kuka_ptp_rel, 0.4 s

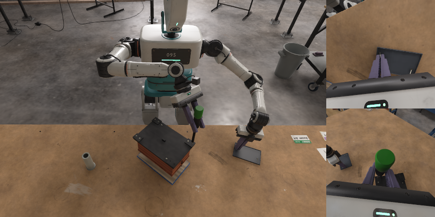R joints 104 12 -87 93 -108 67 -128, 553 104 1092, 55 38 -74, 57 -82 0, 30. L joints 30 55 -30 88 -112 93 -172, 447 392 777, -2 -14 -99, 13 98 -14, 4. Torso joints 351. Base. Camera 1087 -64 1767, -69 2 -72, 1 100 2

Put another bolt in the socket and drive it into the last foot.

R: PTP_REL {A1 0.29, A2 0.00, A3 0.20, A4 -0.07, A5 0.32, A6 0.21, A7 -0.13}
R: GRIP(0.5)
L: PTP_REL {A1 0.12, A2 0.06, A3 0.01, A4 -0.33, A5 0.06, A6 -0.04, A7 -0.32}
L: GRIP(6.8)
